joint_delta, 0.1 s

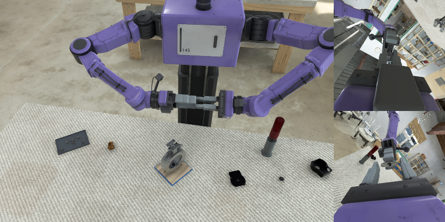R joints 73 62 88 119 10 -37 20, 420 -14 322, 0 100 -1, 50 0 87, 58. L joints 113 50 43 119 57 -47 79, 421 9 322, 1 -100 0, 86 1 -50, 17. Torso joints 785. Camera 1136 -5 1008, -69 -10 -72, -12 99 -3

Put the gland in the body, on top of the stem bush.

R496499502499505498499460 L500500500500500500500483
